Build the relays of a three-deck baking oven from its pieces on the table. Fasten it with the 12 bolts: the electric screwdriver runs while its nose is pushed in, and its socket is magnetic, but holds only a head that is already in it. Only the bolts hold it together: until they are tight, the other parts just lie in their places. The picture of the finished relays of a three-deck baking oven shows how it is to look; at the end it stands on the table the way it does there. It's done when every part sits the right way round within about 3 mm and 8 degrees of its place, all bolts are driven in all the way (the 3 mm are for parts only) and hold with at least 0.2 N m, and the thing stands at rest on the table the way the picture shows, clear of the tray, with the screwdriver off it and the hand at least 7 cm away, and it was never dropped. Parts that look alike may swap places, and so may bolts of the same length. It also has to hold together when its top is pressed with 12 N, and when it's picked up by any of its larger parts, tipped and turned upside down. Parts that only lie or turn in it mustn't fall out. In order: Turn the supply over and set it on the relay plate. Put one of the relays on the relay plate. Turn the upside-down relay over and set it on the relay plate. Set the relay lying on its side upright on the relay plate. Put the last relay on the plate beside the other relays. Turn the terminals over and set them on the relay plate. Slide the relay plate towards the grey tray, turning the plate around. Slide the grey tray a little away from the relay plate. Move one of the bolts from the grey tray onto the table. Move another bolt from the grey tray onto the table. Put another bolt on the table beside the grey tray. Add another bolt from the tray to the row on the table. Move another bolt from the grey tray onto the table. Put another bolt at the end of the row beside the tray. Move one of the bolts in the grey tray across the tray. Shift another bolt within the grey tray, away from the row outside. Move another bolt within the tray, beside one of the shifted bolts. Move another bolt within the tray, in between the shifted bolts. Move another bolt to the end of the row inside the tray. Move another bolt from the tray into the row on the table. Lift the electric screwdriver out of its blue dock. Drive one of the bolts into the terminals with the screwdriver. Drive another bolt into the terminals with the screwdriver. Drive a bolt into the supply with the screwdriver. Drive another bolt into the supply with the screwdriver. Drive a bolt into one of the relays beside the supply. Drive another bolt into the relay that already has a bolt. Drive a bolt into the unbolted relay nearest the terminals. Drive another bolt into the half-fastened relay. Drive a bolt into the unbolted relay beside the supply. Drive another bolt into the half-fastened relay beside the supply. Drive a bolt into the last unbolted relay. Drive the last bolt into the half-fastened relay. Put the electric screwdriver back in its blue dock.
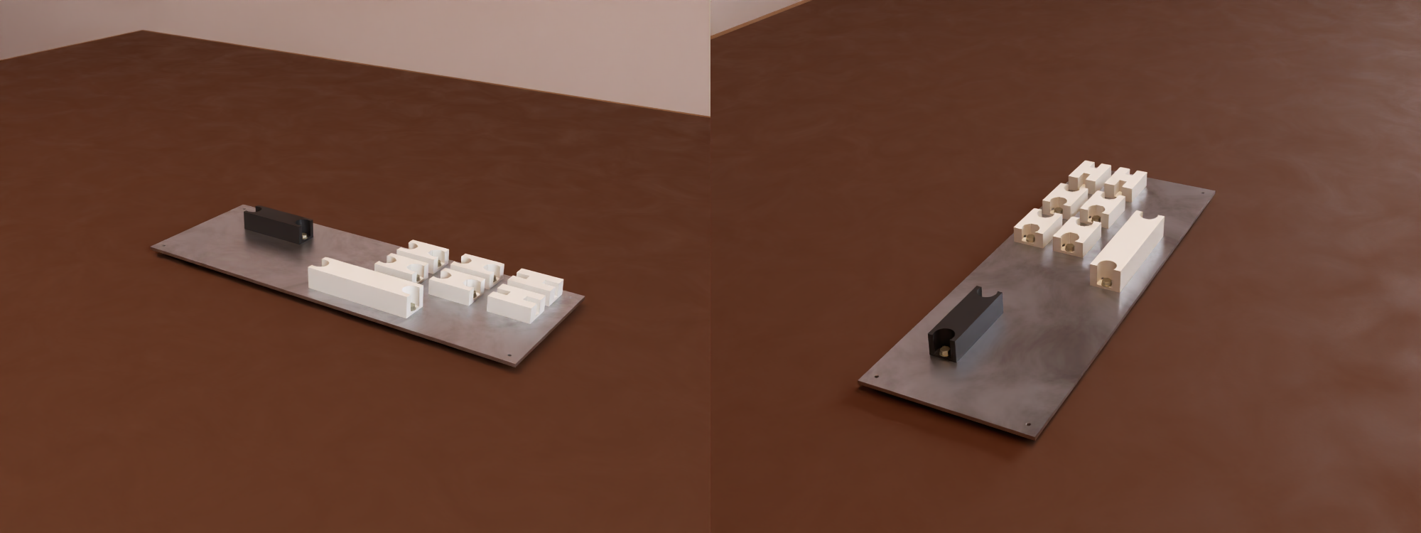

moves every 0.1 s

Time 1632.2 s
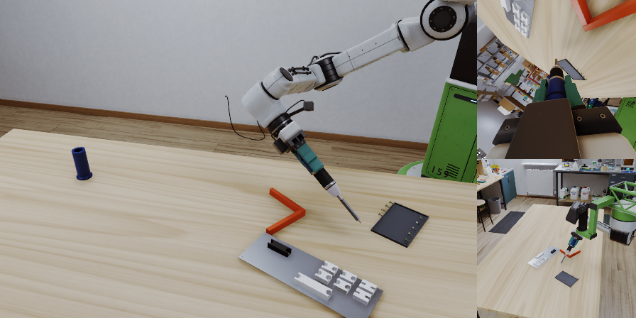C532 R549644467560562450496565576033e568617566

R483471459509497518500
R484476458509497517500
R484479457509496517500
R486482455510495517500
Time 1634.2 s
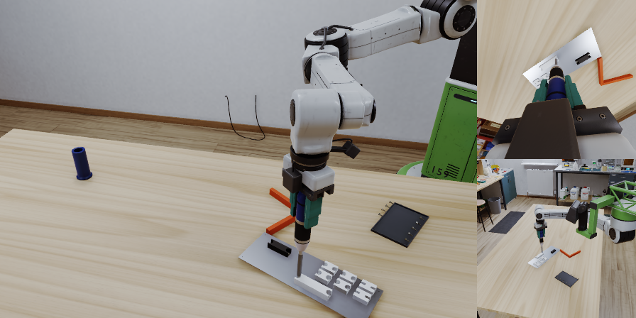C532 R532635409501600500449501586033e552577493

hold
hold
R501499500
hold
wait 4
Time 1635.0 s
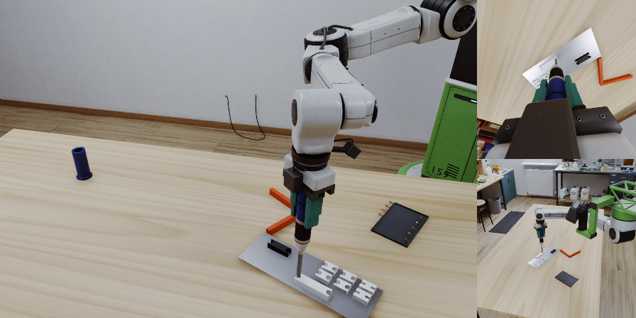C532 R533635409500600500449501586033e552577493

hold
hold
hold
hold
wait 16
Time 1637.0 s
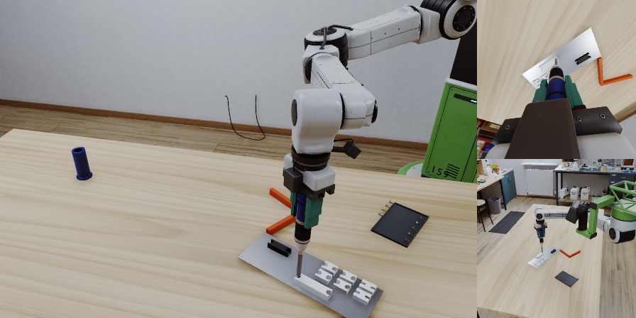C532 R533635409500600500449501586033e552577493

hold
hold
hold
hold
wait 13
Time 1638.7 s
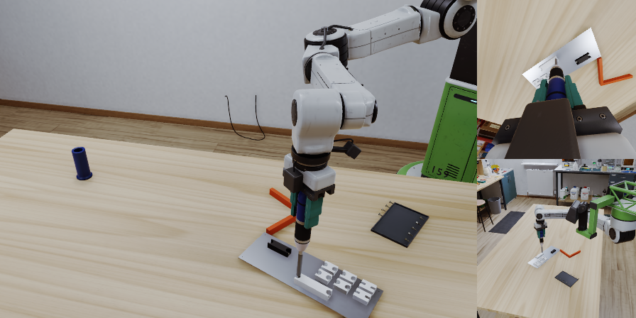C532 R533635409500600500449501586033e552577493

hold
hold
R500499501
R500500501
R500501501
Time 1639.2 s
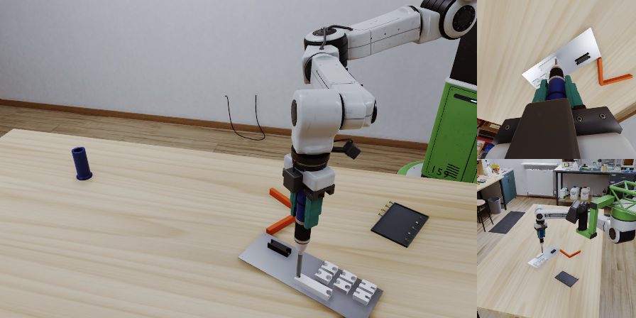C532 R533635409500600500449501586033e552577493

R500502500
R500503500
R500503500
R500503500
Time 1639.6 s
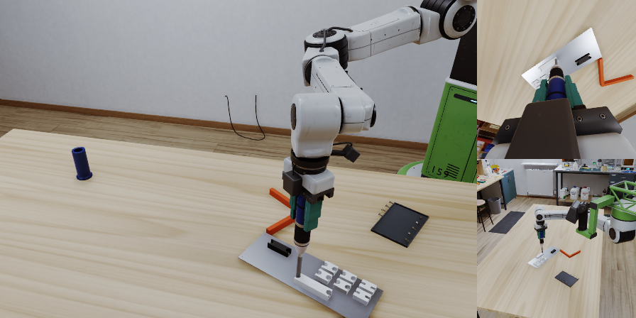C532 R532637409500600500449501586033e552578493

R500503500
R501504500
R501506500
R500507501
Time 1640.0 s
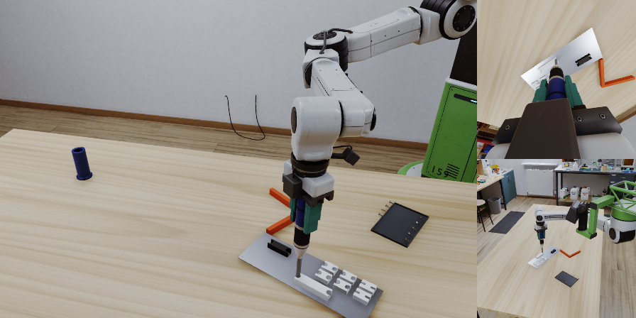C532 R532639409500600500449500586033e552579493

R500504501
R501504501
R501504500
hold
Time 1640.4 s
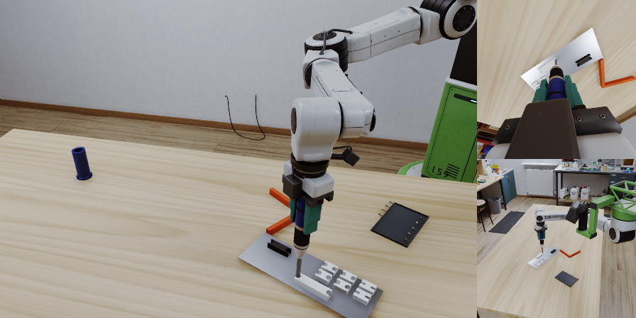C532 R532639409500600500449500586033e552579493

hold
hold
hold
hold
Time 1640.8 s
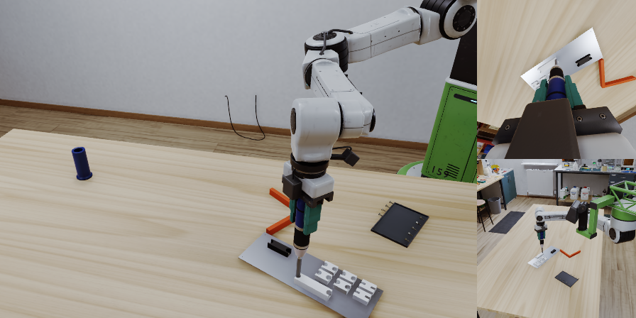C532 R532639409500600500449500586033e552579493

hold
hold
hold
hold
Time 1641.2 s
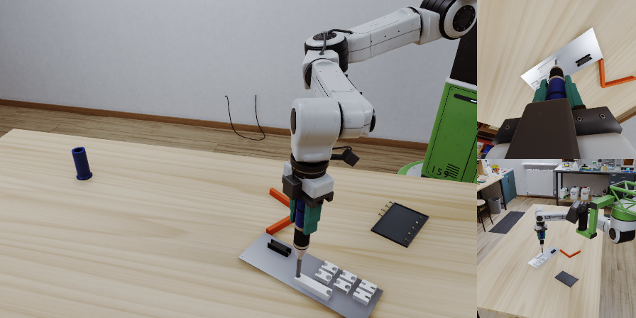C532 R532639409500600500449500586033e552579493

R501503500
R501504500
hold
R500503500
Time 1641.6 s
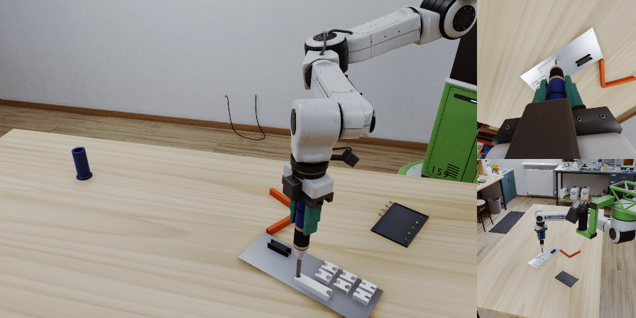C532 R532640409500600500449500586033e552580493

hold
hold
hold
R500503500
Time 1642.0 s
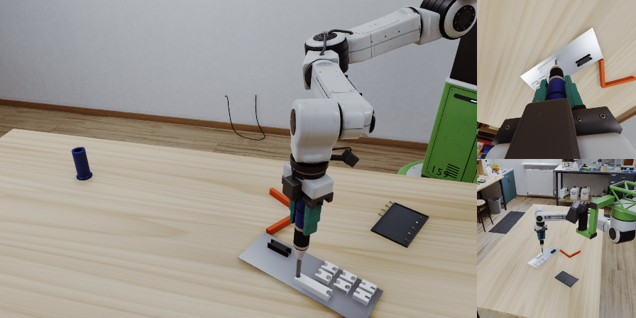C532 R532640409500600500449500586033e553580493

hold
hold
R501503500
hold
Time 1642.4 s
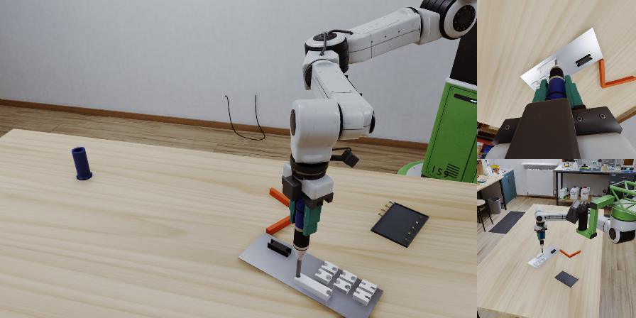C532 R532640409500600500449500586033e553580493

R500503500
Re499499501
R500503501
hold
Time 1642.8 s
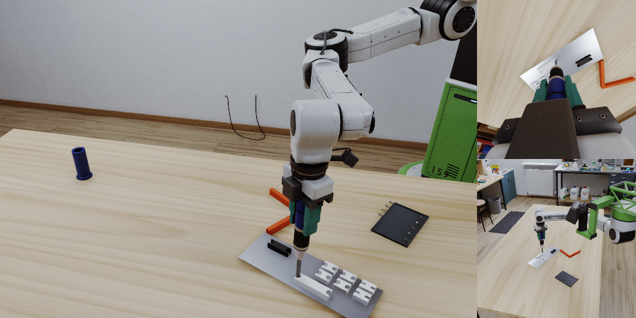C532 R532640409500600500449500586033e552579493

hold
R501503500
hold
hold
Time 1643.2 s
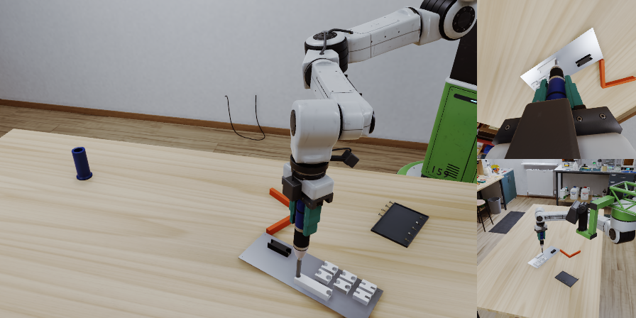C532 R532640409500600500449500586033e552579493

hold
hold
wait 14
R500503501500500499500
R499503502499500498500
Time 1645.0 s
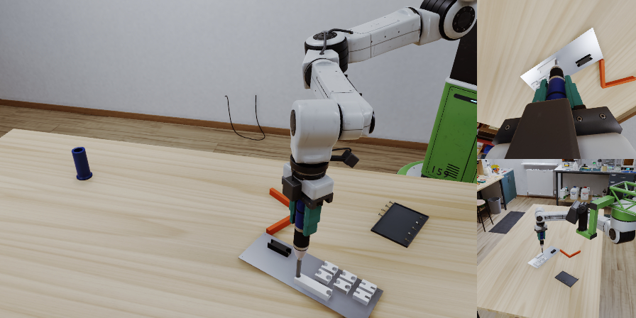C532 R532640409501600500449500586033e552579493

R496502505497500496500
R493502507496500494500
R491502508495500492500
R489502509494500491500
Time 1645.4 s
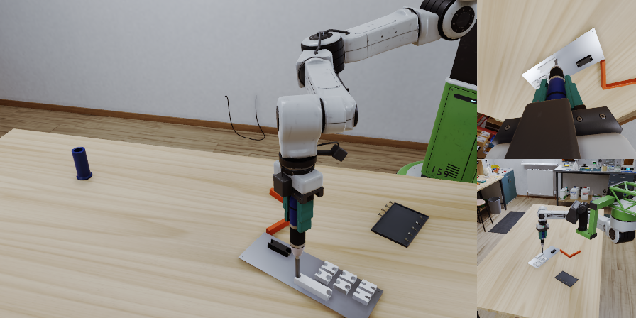C532 R529640411508599494449509586033e551581497

R487503511493500490500
R487504512492500489500
R488505511492500489500
R488506510493500489500
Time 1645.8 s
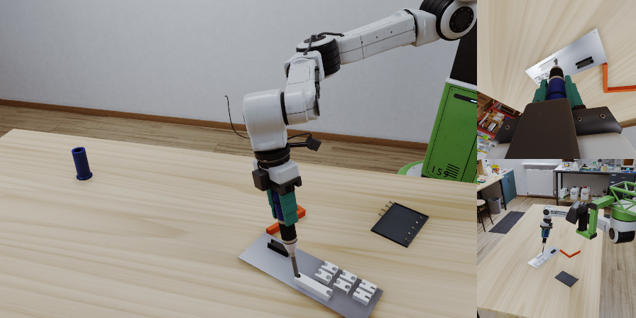C532 R524641416523596482452527583033e549584503

R489507510493500489500
R489508510493500490500
R490507509494500491500
R492504506496500493500
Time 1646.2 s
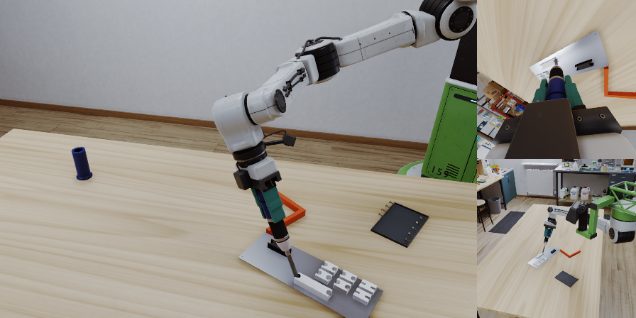C532 R518643420536589472457542580033e550587505

R494500505498500495500
R496494504498500497500e499493499
R498486506498500498500
R499479510498500497500
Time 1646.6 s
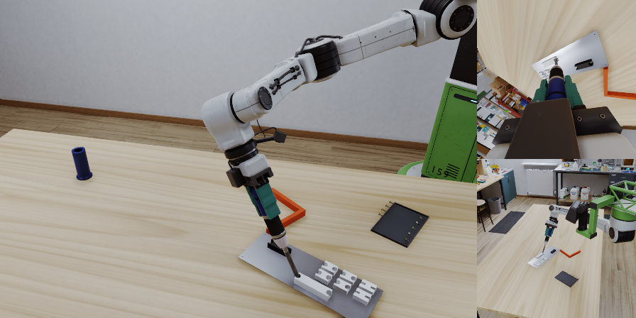C532 R517641422540586469460547578033e550586505

R503475516498500495500
R507470523496502493500
R513471531495502492500e492507549
R518475537494502491500
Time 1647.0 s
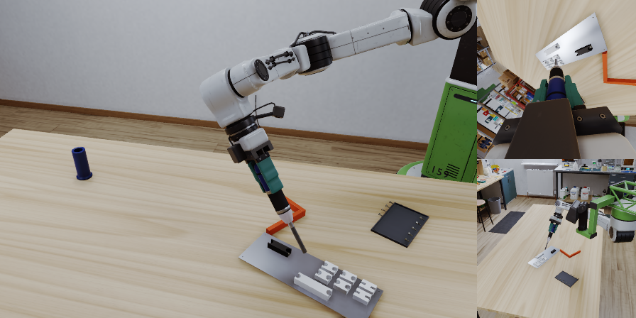C532 R519631431546581464465554577033e547586519

R523482541494502490500e501517558
R527487544493502490500
R529494546493502490500
R531499545494502489500e519528554
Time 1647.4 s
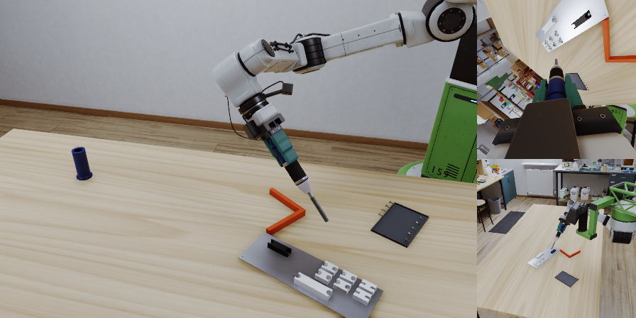C532 R530625449555571455475565572033e549596543

R531504545494502489500
R530510545494502490500
R529516544494502490500e533533542
R529520541494501490500
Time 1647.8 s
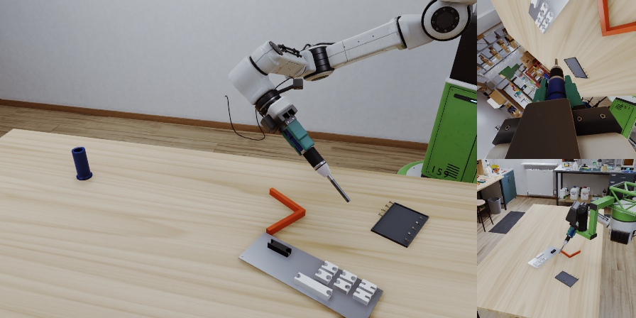C532 R543629468562558448487573567033e561609563

R528524539495501490500
R527528537495501490500
R525532535495501491500e541529522
R522537532495501491500
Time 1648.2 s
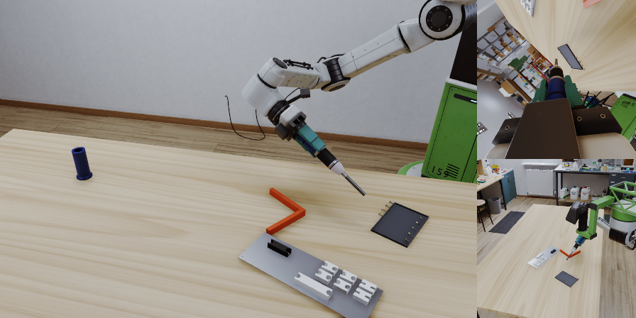C532 R554641483568546443499579561033e578622574

R519541527495501492500
R516542521495501492500e529521504
R514539516496501493500e517508507
R510534512497501495500e508502506
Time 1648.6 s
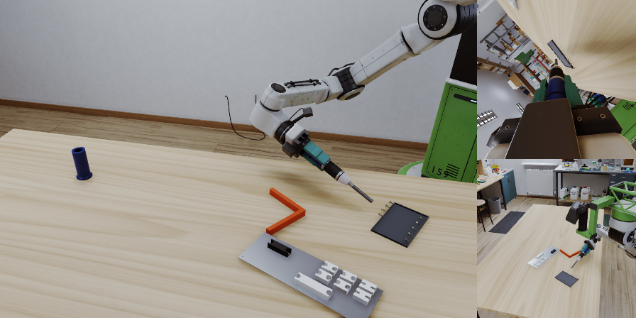C532 R561658493571534439509583556033e590630577

R507526508498500497500
R505517503499500498500
R503510501
R501505501
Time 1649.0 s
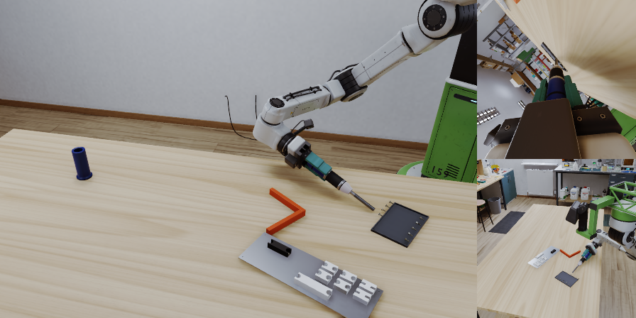C532 R564667495572531438511583554033e592632577

hold
hold
R500499500
R500499500499500499500
hold
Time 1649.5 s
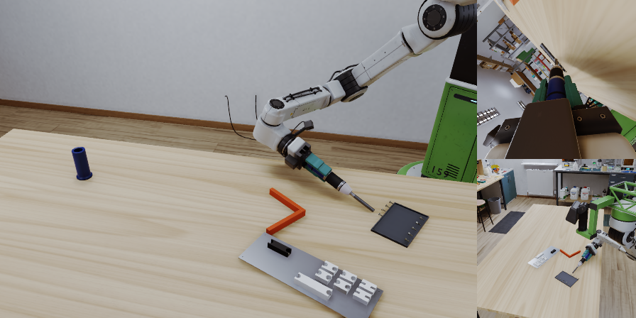C532 R564667495572531438511583554033e592632577

hold
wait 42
R501499499
R502500498
R503501497
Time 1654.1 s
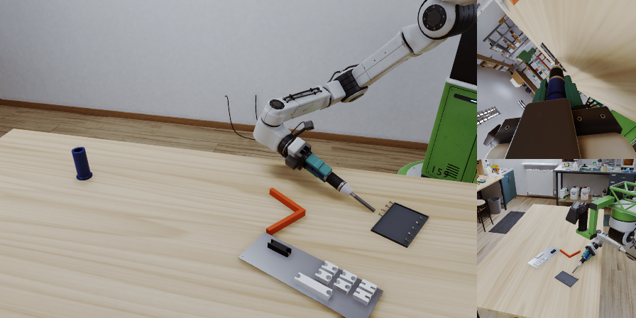C532 R564668494572531438511583554033e592632577

R503501497
R504500497
R504500497
R503500498
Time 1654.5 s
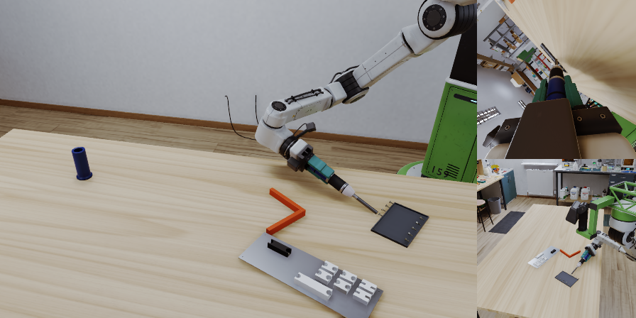C532 R565668493572530437512584554033e593633576

R503499498
R503499498
hold
R502499499
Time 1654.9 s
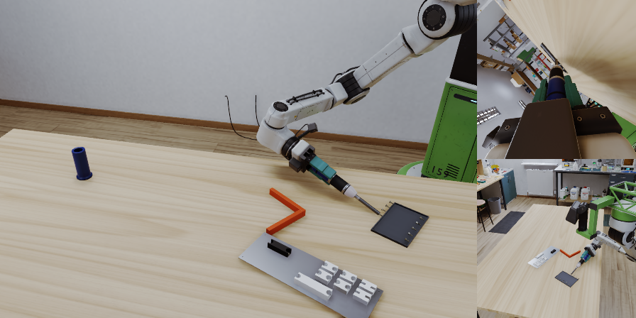C532 R566668492572530437512584554033e594633576

R502499499
R502499499
R501500499
hold
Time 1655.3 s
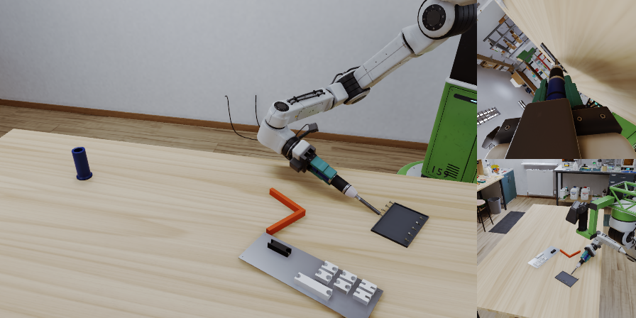C532 R567668492572530437512584554033e594634577

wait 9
R501499499
R500499500
R498499502
R496498504499500500500
R494498505499499501500
